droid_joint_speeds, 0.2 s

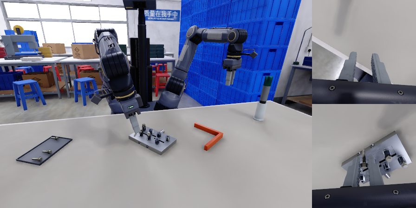R joints -26 39 -26 69 10 77 85, 548 -117 88, -3 23 -97, -99 -13 0, 14. L joints -24 -6 -37 93 -23 87 17, 332 401 172, 1 0 -100, 50 -86 1, 25. Torso joints 310. Base. Camera 1046 -164 369, -91 22 -36, 23 97 0

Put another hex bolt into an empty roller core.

[0.20, 0.27, 0.33, -0.36, 0.38, 0.20, -0.29, 1.00, 0.00, 0.00, 0.00, 0.00, 0.00, 0.00, 0.00, 0.77, 0.000, 0.000, 0.000, 0.00]
